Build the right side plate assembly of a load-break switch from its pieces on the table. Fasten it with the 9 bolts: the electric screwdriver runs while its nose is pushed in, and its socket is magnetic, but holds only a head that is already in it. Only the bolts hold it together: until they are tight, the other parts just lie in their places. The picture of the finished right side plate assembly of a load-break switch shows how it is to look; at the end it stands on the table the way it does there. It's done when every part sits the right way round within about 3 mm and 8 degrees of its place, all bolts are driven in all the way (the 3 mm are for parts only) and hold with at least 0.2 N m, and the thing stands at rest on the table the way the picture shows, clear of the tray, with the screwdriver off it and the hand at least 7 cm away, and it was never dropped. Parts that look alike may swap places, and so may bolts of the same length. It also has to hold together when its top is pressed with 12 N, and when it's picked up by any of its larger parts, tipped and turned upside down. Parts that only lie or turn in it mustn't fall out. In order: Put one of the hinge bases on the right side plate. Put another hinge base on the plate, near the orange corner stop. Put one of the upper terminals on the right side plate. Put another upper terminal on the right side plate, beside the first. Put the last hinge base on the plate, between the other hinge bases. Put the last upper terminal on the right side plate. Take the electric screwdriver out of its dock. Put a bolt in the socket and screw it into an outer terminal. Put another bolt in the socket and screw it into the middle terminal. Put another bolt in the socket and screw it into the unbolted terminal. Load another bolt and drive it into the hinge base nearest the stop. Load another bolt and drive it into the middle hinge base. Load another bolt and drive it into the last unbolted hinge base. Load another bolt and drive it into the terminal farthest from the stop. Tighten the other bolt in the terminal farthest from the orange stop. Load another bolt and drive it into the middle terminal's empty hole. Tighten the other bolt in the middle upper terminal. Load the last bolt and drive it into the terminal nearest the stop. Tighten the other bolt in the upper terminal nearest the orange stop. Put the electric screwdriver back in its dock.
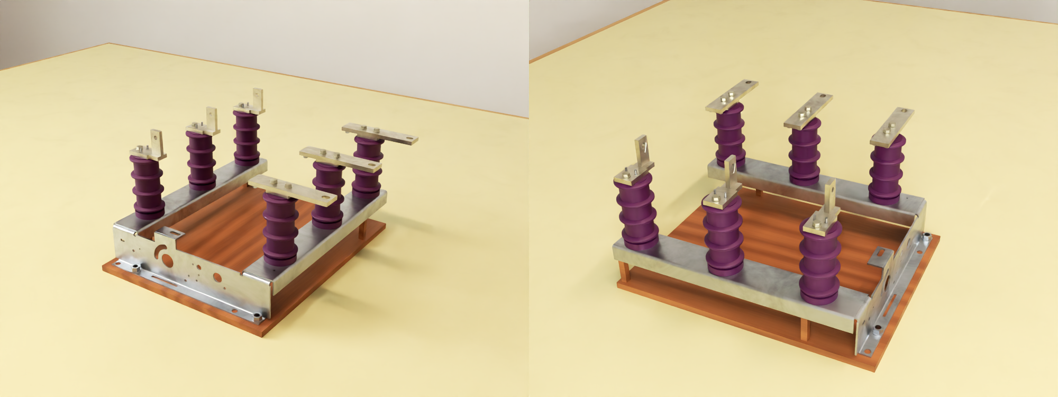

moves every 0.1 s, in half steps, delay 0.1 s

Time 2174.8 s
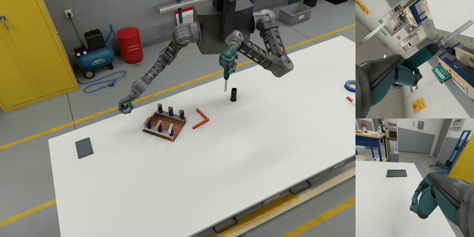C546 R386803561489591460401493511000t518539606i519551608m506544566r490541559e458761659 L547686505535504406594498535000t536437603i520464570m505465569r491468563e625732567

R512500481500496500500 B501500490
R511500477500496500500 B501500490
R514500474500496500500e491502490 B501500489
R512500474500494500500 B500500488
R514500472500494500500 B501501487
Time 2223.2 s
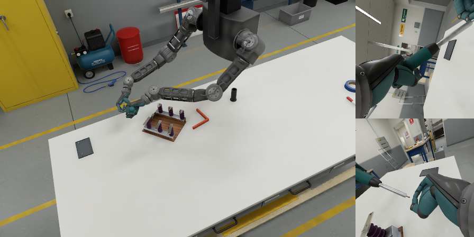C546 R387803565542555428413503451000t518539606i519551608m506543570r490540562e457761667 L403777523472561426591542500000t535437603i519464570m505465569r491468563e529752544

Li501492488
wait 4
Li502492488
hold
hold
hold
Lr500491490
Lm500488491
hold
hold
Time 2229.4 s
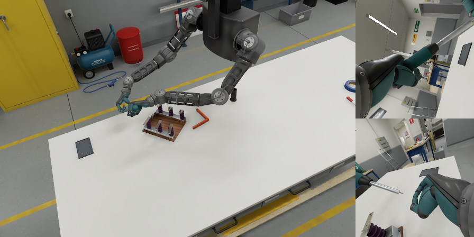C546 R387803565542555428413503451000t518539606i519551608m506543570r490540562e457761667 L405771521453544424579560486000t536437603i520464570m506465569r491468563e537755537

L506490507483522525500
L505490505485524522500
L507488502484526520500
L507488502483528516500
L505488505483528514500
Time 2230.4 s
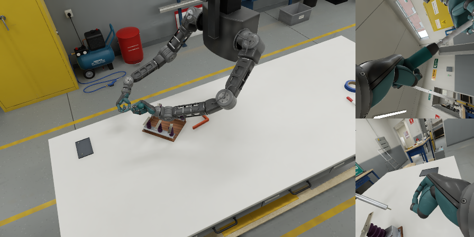C546 R387803565542555428413503451000t518539606i519551608m506543570r490540562e457761667 L407764526413501451538565434000t536437603i520464570m506465569r491468563e543746520

L503480505479526491500i501491488m500488491
L503476505476524487500e498438459
L503476505475520483500
L504476507475516481500
L505476511474510478500
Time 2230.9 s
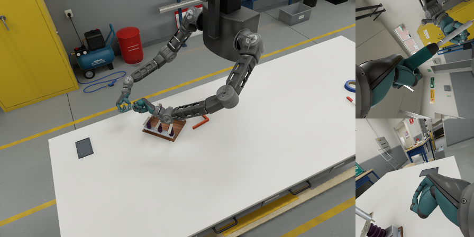C546 R387803565542555428413503451000t518539606i519551608m506543570r490540562e457761667 L408759528404501473525545414000t536437603i520464570m506465569r491468563e543732510

L505474511473504476500
L503472512474498478500
L503472514474492480500
L501474522478488485500
L502480524483488490500
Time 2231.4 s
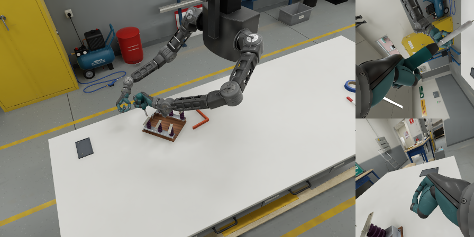C546 R387803565542555428413503451000t518539606i519551608m506543570r490540562e457761667 L410753531405513472530516406000t536437603i520464570m506465569r491468563e546722504

L503482520486488493500
L503480512485482498500
L504482507484474502500
L503492503487472505500
L503502503492476508500
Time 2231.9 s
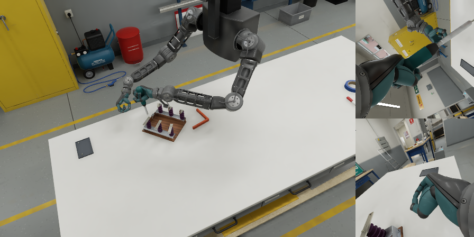C546 R387803565542555428413503451000t518539606i519551608m506543570r490540562e457761667 L411748535411511456544499410000t536437603i520464569m506465569r491468563e551752520

L501514504494484508500
L501524504497492505500
L499524504499496502500
L499518502500498500500
L499510502
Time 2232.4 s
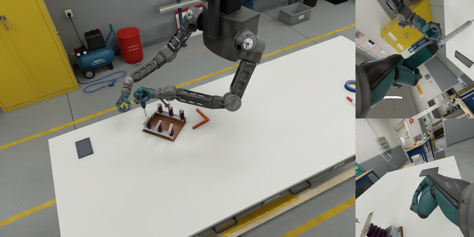C546 R387803565542555428413503451000t518539606i519551608m506543570r490540562e457761667 L411752536417504444556497417000t536437603i520464569m506465568r491468563e552764535

L500504500
hold
hold
hold
hold
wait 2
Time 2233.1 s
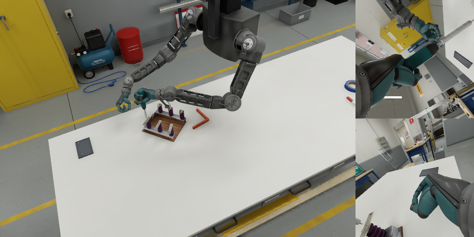C546 R387803565542555428413503451000t518539606i519551608m506543570r490540562e457761667 L411754536417504444556497417000t536437603i520464569m506465568r491468563e552764535

hold
Li502492488
hold
hold
hold
hold
Lm499488492
Li501492488
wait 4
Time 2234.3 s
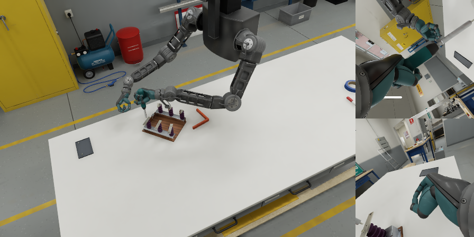C546 R387803565542555428413503451000t518539606i519551608m506543570r490540562e457761667 L411754536417504444556497417000t536437603i520464569m505465569r491468563e552764535

hold
hold
hold
hold
hold
hold
Li501492487
Lm500488491
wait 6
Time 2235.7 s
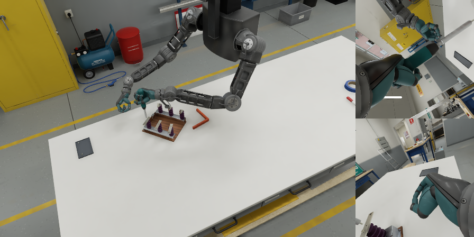C546 R387803565542555428413503451000t518539606i519551608m506543570r490540562e457761667 L411754536417504444556497417000t536437603i520464569m505465568r491468563e552764535

hold
hold
Lm500488492
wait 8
Li500492487
hold
hold
hold
hold
hold
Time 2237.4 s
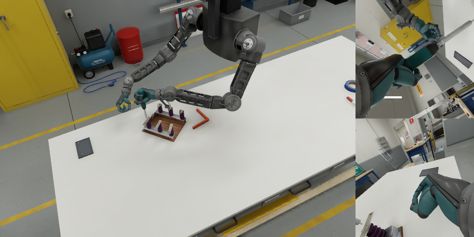C546 R387803565542555428413503451000t518539606i519551608m506543570r490540562e457761667 L411754536417504444556497417000t536437603i519464569m506465569r491468563e552764535

hold
Li501492488
hold
Lr499491491
hold
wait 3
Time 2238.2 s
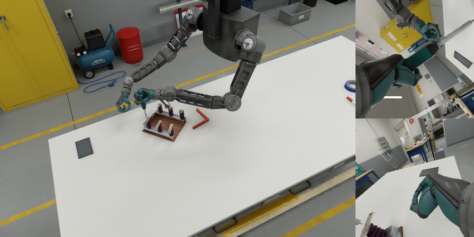C546 R387803565542555428413503451000t518539606i519551608m506543570r490540562e457761667 L411754536417504444556497417000t536437603i520464569m506465569r491467563e552764535

hold
Lr499492490
hold
Li502492487
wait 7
Li501492488
